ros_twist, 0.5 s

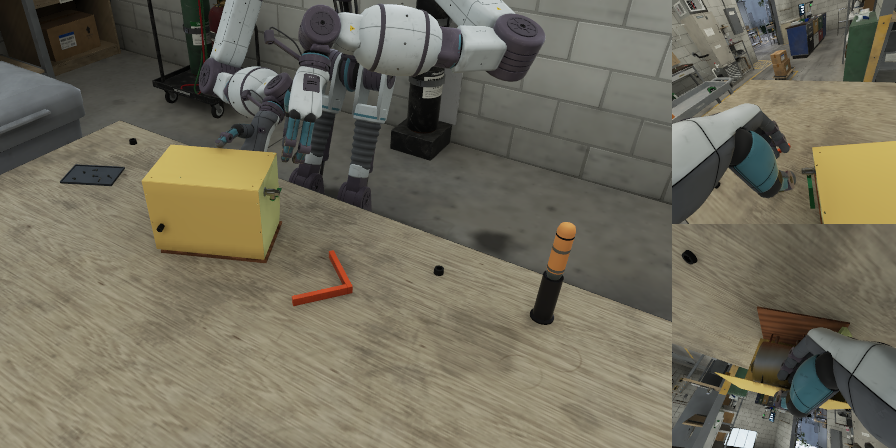R 666 50 188, 96 -9 25, 27 18 -95, 21, tips 21 38 153, 30 77 154, 5 82 156. L 697 259 267, 17 -24 -96, -78 -63 2, 34, tips 21 -31 153, 30 -85 154, 6 -85 154. Base. Camera 1609 870 856, -71 -39 -58, -48 88 0

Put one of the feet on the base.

right_twist: {linear: {x: -0.080, y: -0.012, z: -0.002}, angular: {x: 0.00, y: 0.00, z: 0.00}}
right_gripper: {position: 0.019}
right_thumb: {thumb_x: 0.000, thumb_y: 0.000, thumb_z: 0.000}
right_index: {index_x: 0.000, index_y: 0.000, index_z: 0.000}
right_middle: {middle_x: 0.002, middle_y: -0.002, middle_z: 0.001}
left_twist: {linear: {x: 0.000, y: 0.000, z: 0.000}, angular: {x: 0.00, y: 0.00, z: 0.00}}
left_gripper: {position: 0.034}
left_thumb: {thumb_x: 0.000, thumb_y: 0.000, thumb_z: 0.000}
left_index: {index_x: 0.000, index_y: 0.000, index_z: 0.000}
left_middle: {middle_x: 0.000, middle_y: 0.000, middle_z: 0.000}
cmd_vel: {linear: {x: 0.000, y: 0.000}, angular: {z: 0.000}}
